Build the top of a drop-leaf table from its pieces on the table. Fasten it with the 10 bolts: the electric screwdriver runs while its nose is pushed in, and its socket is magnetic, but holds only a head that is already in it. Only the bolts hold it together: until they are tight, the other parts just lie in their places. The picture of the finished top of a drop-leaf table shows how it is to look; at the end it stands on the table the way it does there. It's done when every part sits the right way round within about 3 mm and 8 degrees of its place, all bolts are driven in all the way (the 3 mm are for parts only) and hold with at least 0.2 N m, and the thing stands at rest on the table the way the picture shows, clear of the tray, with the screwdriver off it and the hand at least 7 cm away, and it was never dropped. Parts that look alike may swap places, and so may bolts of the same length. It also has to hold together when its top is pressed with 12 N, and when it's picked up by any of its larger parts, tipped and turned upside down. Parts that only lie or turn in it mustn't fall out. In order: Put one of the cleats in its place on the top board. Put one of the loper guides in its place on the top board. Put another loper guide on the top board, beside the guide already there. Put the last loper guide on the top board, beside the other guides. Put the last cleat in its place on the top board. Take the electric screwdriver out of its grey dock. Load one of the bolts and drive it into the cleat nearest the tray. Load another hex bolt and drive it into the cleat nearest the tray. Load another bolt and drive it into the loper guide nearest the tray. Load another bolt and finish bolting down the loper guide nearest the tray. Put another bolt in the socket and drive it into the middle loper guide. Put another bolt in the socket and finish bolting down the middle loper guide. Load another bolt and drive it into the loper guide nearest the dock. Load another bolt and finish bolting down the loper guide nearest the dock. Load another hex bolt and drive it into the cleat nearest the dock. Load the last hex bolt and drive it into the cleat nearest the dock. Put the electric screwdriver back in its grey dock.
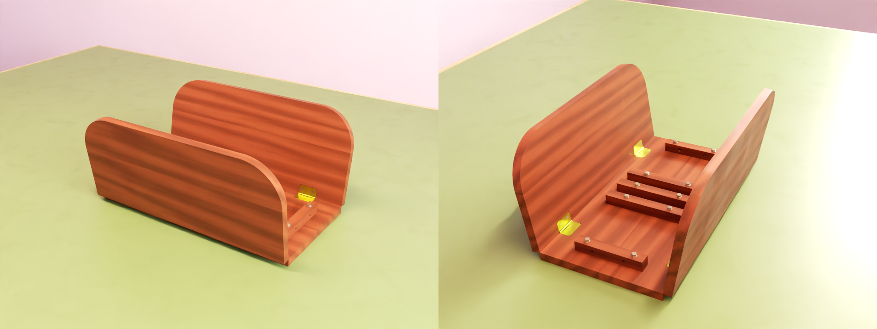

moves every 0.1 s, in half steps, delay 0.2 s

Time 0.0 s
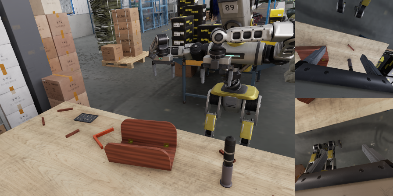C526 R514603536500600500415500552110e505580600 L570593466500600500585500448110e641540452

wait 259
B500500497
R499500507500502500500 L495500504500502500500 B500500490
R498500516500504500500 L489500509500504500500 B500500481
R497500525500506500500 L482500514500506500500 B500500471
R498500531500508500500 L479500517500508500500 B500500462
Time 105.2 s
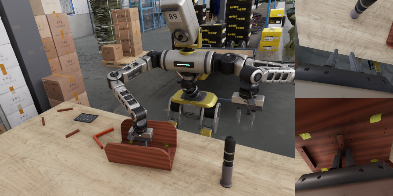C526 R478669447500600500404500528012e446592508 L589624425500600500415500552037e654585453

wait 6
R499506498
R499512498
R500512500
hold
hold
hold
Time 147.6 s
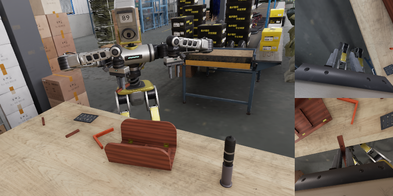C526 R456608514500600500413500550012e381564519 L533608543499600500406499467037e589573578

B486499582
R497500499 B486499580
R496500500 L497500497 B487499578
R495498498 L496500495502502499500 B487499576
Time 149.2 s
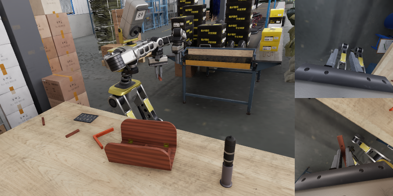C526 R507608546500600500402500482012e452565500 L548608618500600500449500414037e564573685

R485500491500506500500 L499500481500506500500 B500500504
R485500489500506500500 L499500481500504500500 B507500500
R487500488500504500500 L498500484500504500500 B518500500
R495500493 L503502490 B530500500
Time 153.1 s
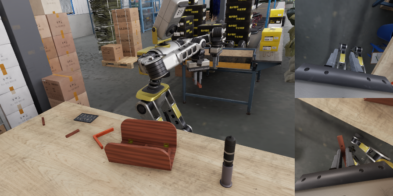C526 R557608506500600500400500492012e501567463 L604608574499600500442499419037e624572641

R484500492500504500500 L495500483500506500500 B507500454
R483500494500504500500 L495500483500506500500 B507499449
R483500494500506500500 L495500483500506500500 B508499444
R484500493500506500500 L494500485500504500500 B509499439
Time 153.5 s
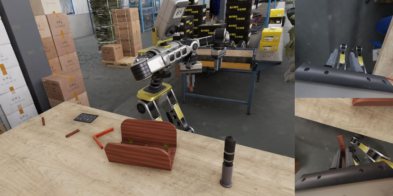C526 R545608498500600500400500508012e483567464 L603608557499600500429500430037e632572620

R486500497501504502500 L493500488500504500500 B510500434
R487500499501504502500 L493500488500504500500 B510500430
R488500498500504500500 L494500490500504500500 B510499427
R488500498 L494500490 B511499424
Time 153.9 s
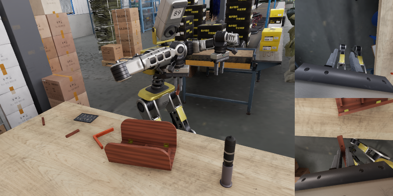C526 R527608490500600500405500530012e460568469 L596608535499600500415500447037e637571591

R489500500500502500500 L493500492500504500500 B512499422
R492500501500504500500 L495500493 B512499419
R494500500 L496500495 B512499418
R494500500 L494500496497502499500 B512499417
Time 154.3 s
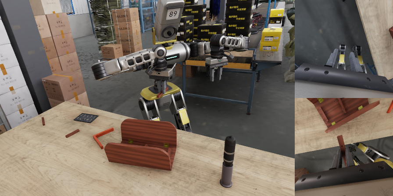C526 R505608486500600500415500553012e435568482 L583608511499600501404500471037e637571556

R496500502 B512499417
R499500503500502500500 B512499417
B512499417
R500498500500500500500 B511499418
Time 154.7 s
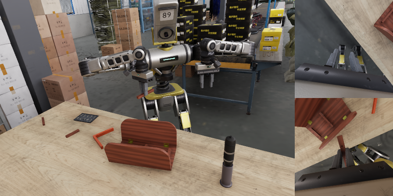C526 R482608487500600500432500574012e413569502 L564608491500600500400500497037e628571521

R501498497 L501500502 B511499421
R503500497500498500500 L503500503500498500500 B511500423
R505500496 L507500501 B511500426
R507500495500498500500 L509500501500498500500 B510499429
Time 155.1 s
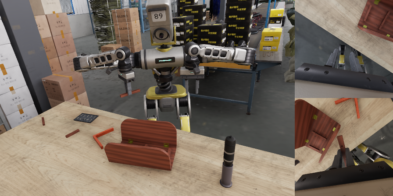C526 R462608494500600500453500588012e398569525 L542608477500600500403500522037e611571490

R507500495500498500500 L507500501500498500500 B510499433
R506500493500496500500 L508500503500496500500 B509500437
R507500491500496500500 L513500501 B509500442
R509500490500496500500 L515500500500496500500 B508499447
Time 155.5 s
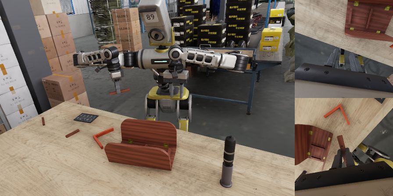C526 R447608503500600500472500596012e391568547 L522608470500600500409500542037e592571468

R509500490500496500500 L513500499500496500500 B507499452
R508500488500496500500 L513500499500496500500 B506500458
R510500487500494500500 L519500499500494500500 B505500464
R511500485500494500500 L520500496500494500500 B504500470
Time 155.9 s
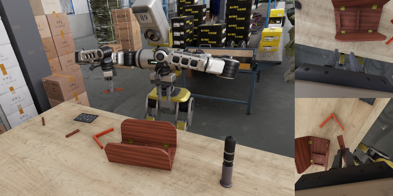C526 R437608510500600500485500599012e389568562 L508608467500600500416500554037e576572454

R509500485500496500500 L518500497500494500500 B503500476
R508500484500494500500 L519500499500494500500 B503500483
R510500483500494500500 L519500499500494500500 B502500490
R512500482500494500500 L520500496500494500500
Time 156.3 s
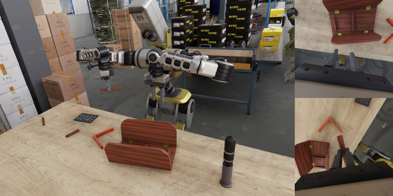C526 R433608513501600500491500600012e389568568 L502608466500600500418500558037e569572448

R511500485500494500500 L518498497500496500500
R508498488 L514498498500496500500
R503500492500498500500 L506500500
L502500499
